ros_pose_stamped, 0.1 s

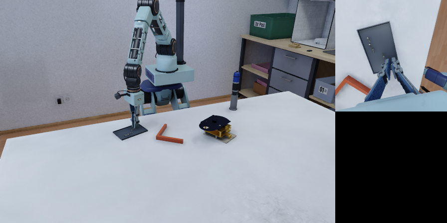R 407 -311 23, -1 -2 -100, -95 -32 2, 6. Base. Camera 1597 -562 663, -85 31 -43, 34 94 -1
pose: {position: {x: 0.4071, y: -0.3107, z: 0.0232}, orientation: {x: 0.813, y: -0.582, z: 0.001, w: 0.012}}
gripper: {position: 0.0060}
base: {forward: 0.0000, left: 0.0000, turn_left: 0.000}

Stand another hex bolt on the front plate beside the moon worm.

pose: {position: {x: 0.4071, y: -0.3107, z: 0.0261}, orientation: {x: 0.813, y: -0.582, z: 0.001, w: 0.013}}
gripper: {position: 0.0001}
base: {forward: 0.0000, left: -0.0001, turn_left: 0.000}
